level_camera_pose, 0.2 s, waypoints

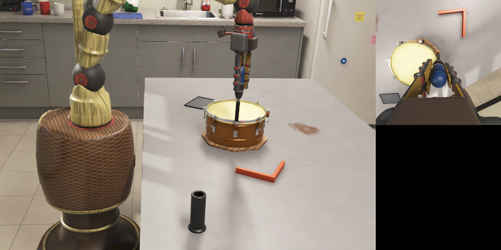R 192 433 1415, 0 100 0, -50 0 -86, 30. Base. Camera 694, 1 39 92, 100 -3 0
R548608604500600500450500414030 B500500500

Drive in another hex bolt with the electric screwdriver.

R548607604501600500450500414001
